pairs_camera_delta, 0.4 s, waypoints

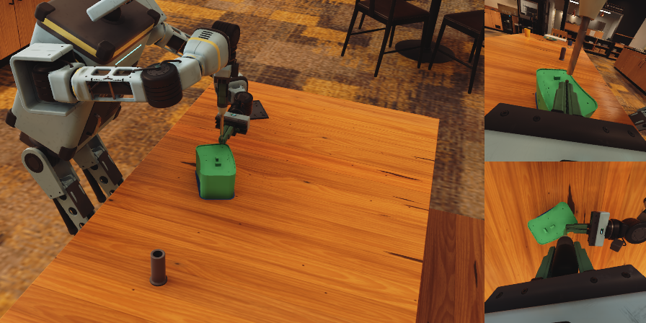R -61 -204 1877, -5 83 55, 9 -55 83, 34. L -64 -74 1979, -32 63 -71, -95 -22 23, 2. Base. Camera 1923, 6 -83 -55

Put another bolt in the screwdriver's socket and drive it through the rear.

R: position x=+1 y=+0 z=+0 grip=-33 | L: position x=-2 y=+2 z=-3 rotation rx=+0.1 ry=+0.0 rz=-0.1 grip=-1 | base forward=+0 left=+0 turn_left=+0.0
